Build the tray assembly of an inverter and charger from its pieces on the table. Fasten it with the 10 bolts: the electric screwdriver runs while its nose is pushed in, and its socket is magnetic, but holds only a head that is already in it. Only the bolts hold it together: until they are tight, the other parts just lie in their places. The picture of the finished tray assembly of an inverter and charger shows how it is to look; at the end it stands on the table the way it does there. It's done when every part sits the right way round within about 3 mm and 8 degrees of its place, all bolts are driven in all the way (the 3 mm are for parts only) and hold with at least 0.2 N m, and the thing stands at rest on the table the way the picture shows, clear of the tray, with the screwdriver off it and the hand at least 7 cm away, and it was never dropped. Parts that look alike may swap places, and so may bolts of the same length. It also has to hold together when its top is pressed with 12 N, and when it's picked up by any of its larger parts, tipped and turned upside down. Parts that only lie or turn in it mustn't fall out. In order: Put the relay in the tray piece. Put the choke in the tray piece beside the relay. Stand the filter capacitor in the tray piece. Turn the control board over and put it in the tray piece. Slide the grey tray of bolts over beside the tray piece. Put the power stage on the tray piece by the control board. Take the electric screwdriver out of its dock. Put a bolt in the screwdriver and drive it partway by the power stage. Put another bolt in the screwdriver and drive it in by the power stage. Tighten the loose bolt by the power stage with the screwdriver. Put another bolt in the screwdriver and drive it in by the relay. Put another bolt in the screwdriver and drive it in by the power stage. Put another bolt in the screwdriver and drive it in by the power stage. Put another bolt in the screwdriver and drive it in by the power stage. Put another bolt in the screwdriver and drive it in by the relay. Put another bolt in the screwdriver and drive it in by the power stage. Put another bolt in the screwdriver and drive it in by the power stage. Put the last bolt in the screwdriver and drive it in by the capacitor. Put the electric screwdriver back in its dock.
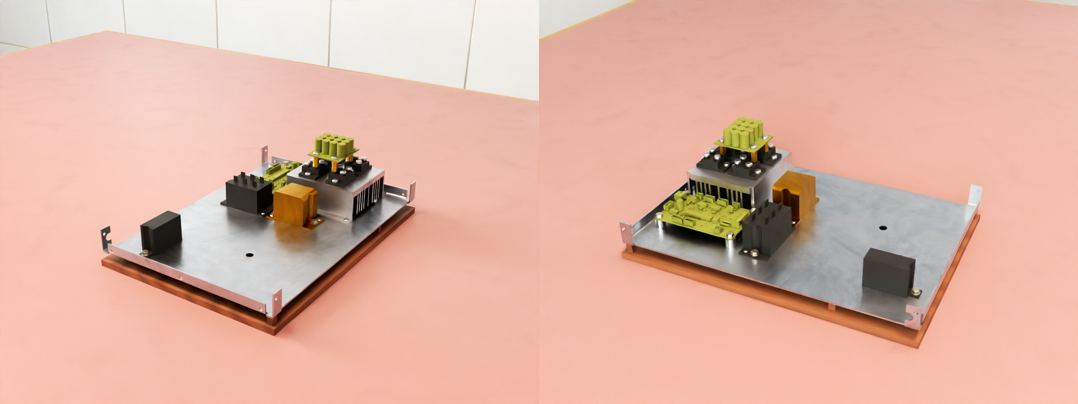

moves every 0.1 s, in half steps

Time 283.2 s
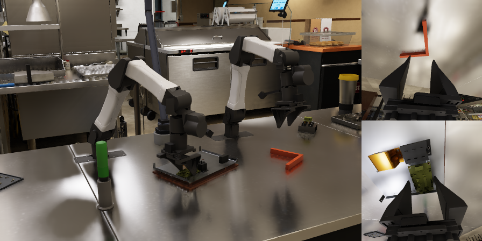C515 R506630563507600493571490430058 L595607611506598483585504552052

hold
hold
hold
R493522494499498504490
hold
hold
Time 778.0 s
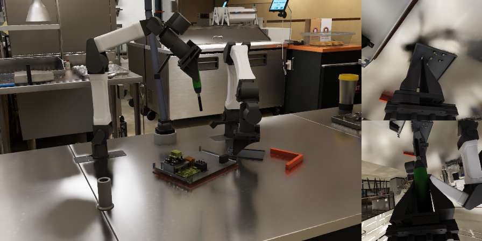C515 R517555618582558502497500600031 L549636615495600503517498598005

L508520477
L508520477497502495495
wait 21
L508506488
L506488493
L505478495
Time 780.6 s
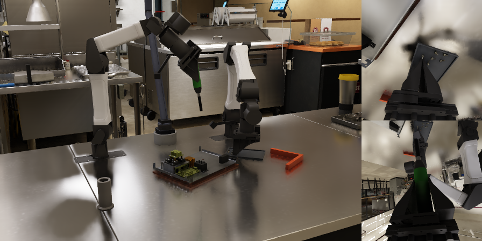C515 R517555618582558502497500600031 L549635615495600503517498598001

R511472507 L505472497
L505466497
L503462497
L497456497496502501500
L488452497495504509500
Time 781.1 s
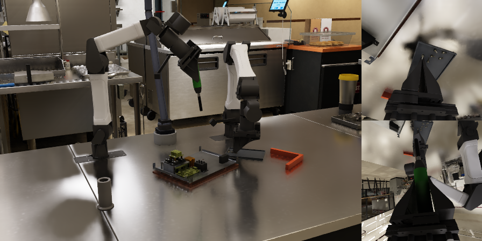C515 R517555618582558502497500600031 L549632615495600503517497598001

L474458505500506523500
L458466518508508538500
L438472539516510556500
L419476561524510573500
L409470568527506590500
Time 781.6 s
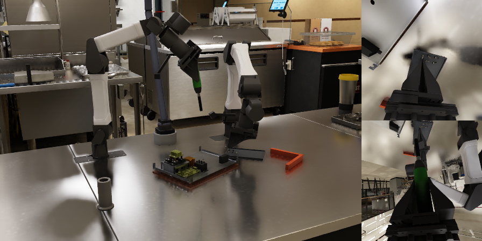C515 R517555618582558502497500600031 L543628618475596508521497598001

L400460570528500603500
L405444561526492611500
L413422538517482612500
L428408514509472612500
L444398493503462611500
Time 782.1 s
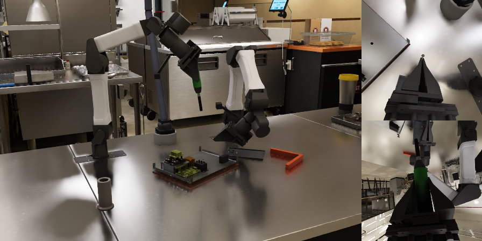C515 R517555618582558502497500600031 L529621627427566516517495598001

L463398477501452604500
L479404463500446593500
L493414459501444579500
L503426457502448563500
R521474506499500487500 L503434466502460546500
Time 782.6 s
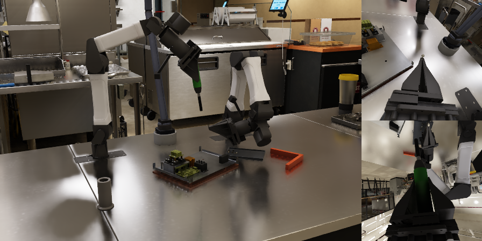C515 R517555618582558502497500600031 L526608623404527494493497600001

R536476504500506484500 L498440477500472531500
R551482512503508480500 L493450486
R562490525 L493462494499490512500
R567504537
R564520546504504486500
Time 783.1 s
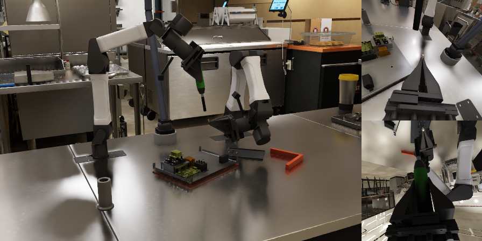C515 R521557622582556502498500600031 L526603620403518486485498599001

R553522541 L499488498501498504500
R542510530 L501494496499498502500
R533494515 L502496494498498501500
R528478505503506480500
R524470502
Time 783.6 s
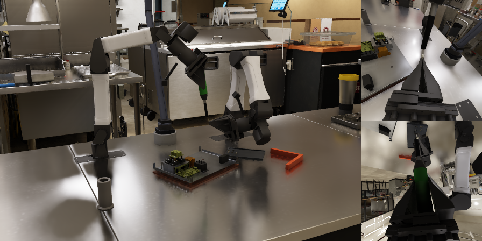C515 R524563627581558503497499600031 L526603620403518485485498599001

L501496496
hold
hold
R518460501
hold
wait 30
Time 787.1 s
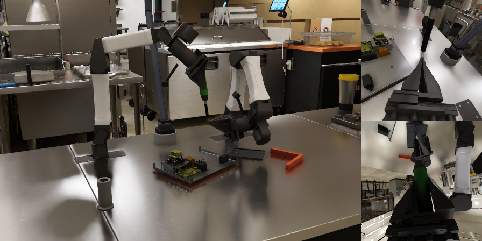C515 R524563627581558503497499600031 L526603620403518485485498599001

hold
hold
hold
hold
hold
hold
hold
hold
hold
hold
hold
hold
hold
hold
hold
hold
hold
hold
hold
hold
hold
hold
hold
hold
hold
L501496496
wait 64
R516460500
R518462503
R515464504
R515466506
hold
R513464506
R516460502
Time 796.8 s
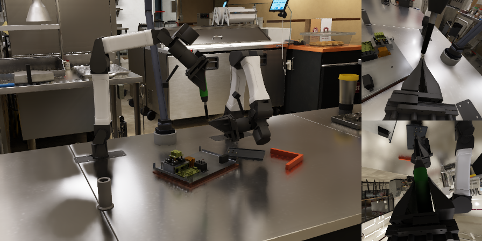C515 R524565627581559503497499600031 L526603620403518485485498599001

R518458501
R518460501502504478500
R518462501
R519464499
R518464501
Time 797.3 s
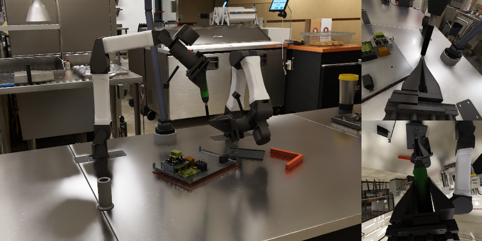C515 R525565627581558503498499600031 L526603620403518485485498599001

R518464501
R516466500
R517468498
hold
hold
hold
hold
R517466498
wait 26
R513478499503502490500 L502488494497498503500
R506504502503500505500 L501476490495496505500
R504518501505500514500 L502468486493494504500
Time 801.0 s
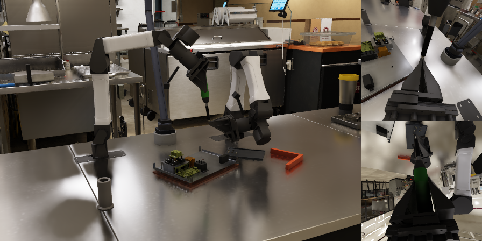C515 R525566627581558503498498600031 L526603620403519486485498599001

R510518503504500518500
R514516502 L502468486
R516514500
R513520499503500513500 L502466484494492507500
R504536499500500516500 L503458480495490511500
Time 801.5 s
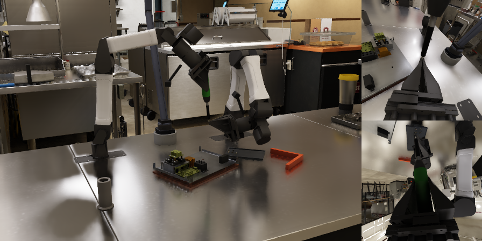C515 R527566627578562503498498600031 L526603620403519486485499599001

R498558499499500520500 L504450476494488513500
R496582501497500528500 L506438471495484517500
R494596500497500532500 L506434469495482519500
R494596500 L506432469
R499574498497500526500 L505446472499484518500
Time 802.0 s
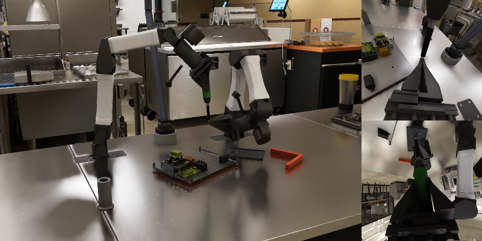C515 R527567628577563503497498600031 L526602620403518486485499599001

R511532499497500510500 L503470482505488514500
R519500499498500499500 L501488490508492510500
R523486500500500494500 L499498496508496508500
R523482500500500492500 L499500498509496506500
R523482500
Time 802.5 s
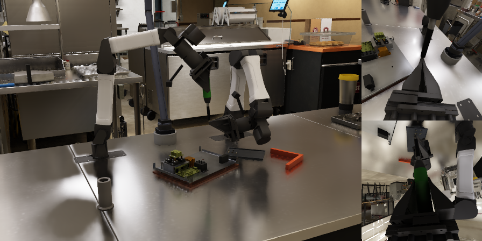C515 R528567627577563503498498600031 L526603620403519486485498599000

hold
hold
hold
hold
hold
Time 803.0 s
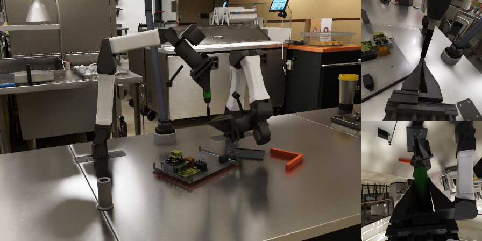C515 R528567627577563503498498600031 L526603620403519486485498599001

hold
hold
hold
hold
hold
hold
hold
hold
L499496498
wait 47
R520480501501500490500 L499496498505498505515
R512470501 L499496498505498505508
R500458500501500488500
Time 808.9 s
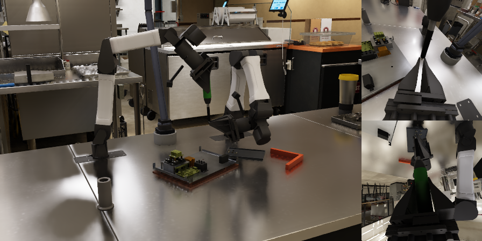C515 R528567627577564503498499600031 L526603620403519486485498599009

R488436492502500484500 L501502502502502501500
R478416482502500478500 L504510507495506495500
R474412481 L506512508493508494500
R478410482
R482412489501498475500
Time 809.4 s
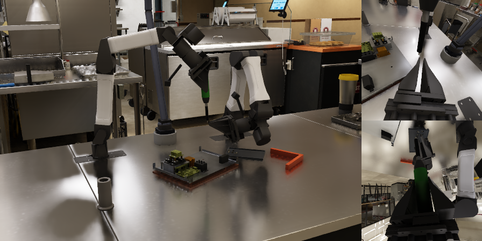C515 R526565625577563502499498600031 L526604621403520487487501599009

hold
hold
hold
R486438482501500480500 L504510507493508494500
R475438454499506479500 L505520520481516487505
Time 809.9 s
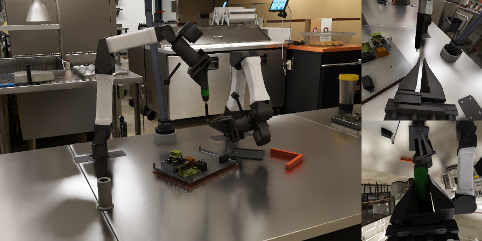C515 R525564624578562502499498600031 L526605622403521488488503599009

R471432417499516473500 L502530538453532475500
R469426386498524468500 L495538557421550462500
R467436369497530466500 L496546569395570453500
R469448363494530467500 L498550576378586446500
R466466364493530471500 L509558573366598445500
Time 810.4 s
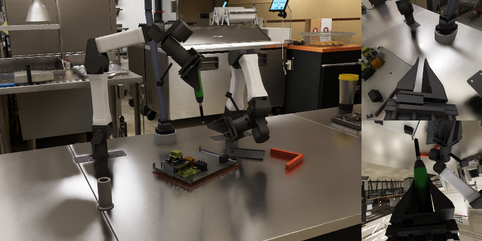C515 R517561602580558485519499598031 L524610631407537504520543588014

R461480367494530478500 L524568565365606447503
R457486368493532479500 L542578551369612450500
R452490371493532481500 L555584536374618453495
R447496374492532483500 L569582515377624456500
R443504381492532485500 L579576492381630457500
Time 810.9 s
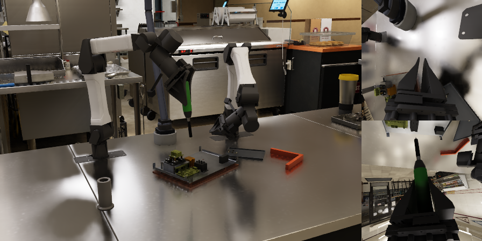C515 R505570576572561467543499590031 L528620641428566521569570517011

R446526386494530490500 L587566470385634458500
R453552390497528495500 L590550450389636459500
R463560401501528498500 L592534430393640459500
R472556414499528498500 L590518413398644458500
R492544438497520495500 L582502396406644456500
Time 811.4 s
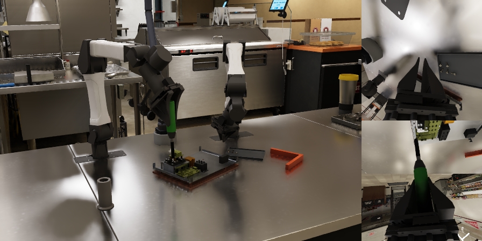C515 R492584560559568456561498580031 L540628636459589519559541430011

R512536464 L573488385413644454500
R521528483 L555486382427636455500
R525520490494504490500 L538490384441626459500
R525510490 L526504405458604464500
R528500489492502490500 L520520433472580472500
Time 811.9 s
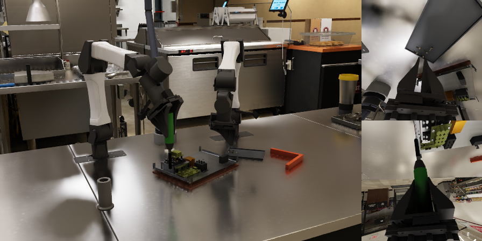C515 R492592559557570456562498578031 L546628623487599505500505400011

R528496487 L522532458483556477500
R525494486 L526540480494532484500
L525540499
L521532499503510490500
R518490486
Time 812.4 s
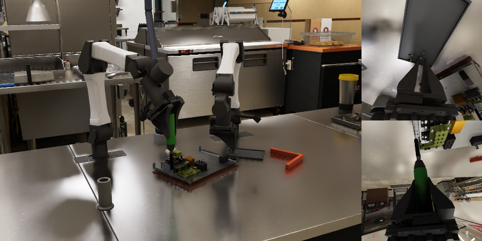C515 R493593560557569456562498578031 L549633620494600503484503401011

L512516495
hold
hold
hold
L511510499
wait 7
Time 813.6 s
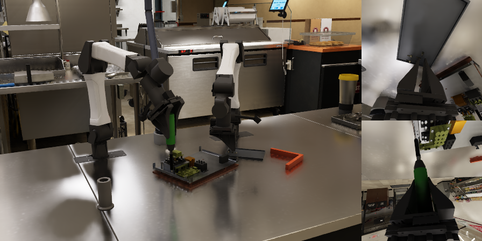C515 R493593560557569456562498578031 L549633620495600503483502401011

hold
hold
hold
hold
hold
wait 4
